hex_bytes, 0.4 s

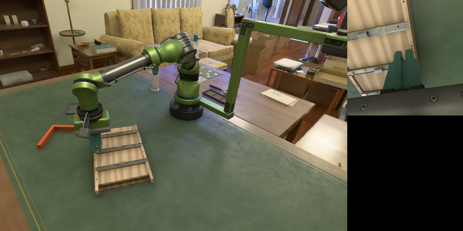R -220 469 540, -2 100 6, -95 0 -31, 5. Camera 1331, 3 53 85, 100 -5 0

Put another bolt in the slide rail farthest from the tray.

9EF7B78568096E77F4FFD
